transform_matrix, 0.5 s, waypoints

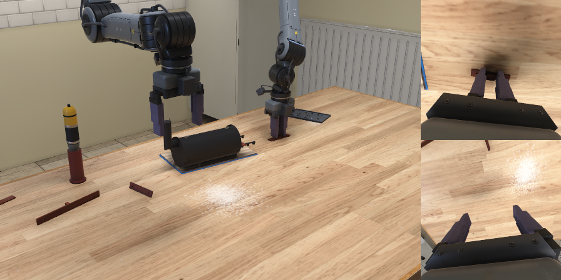R 557 -284 267, 0 0 -100, 0 100 0, 94. L 311 318 19, -2 0 -100, 11 99 0, 25. Base. Camera 1395 -881 647, -72 59 -38, 64 77 -1
right matrix: -1.000 0.002 -0.001 0.557 0.002 1.000 0.000 -0.284 0.001 0.000 -1.000 0.267; gripper: 0.094
left matrix: -0.993 0.114 -0.016 0.311 0.114 0.994 0.005 0.318 0.017 0.003 -1.000 0.019; gripper: 0.025
base: 0.000 0.000 0.000

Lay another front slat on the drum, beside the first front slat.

right matrix: -1.000 0.001 -0.002 0.557 0.001 1.000 0.000 -0.284 0.002 0.000 -1.000 0.266
left matrix: -0.993 0.114 -0.015 0.311 0.114 0.993 0.005 0.318 0.016 0.003 -1.000 0.025; gripper: 0.000
base: 0.001 0.000 0.000
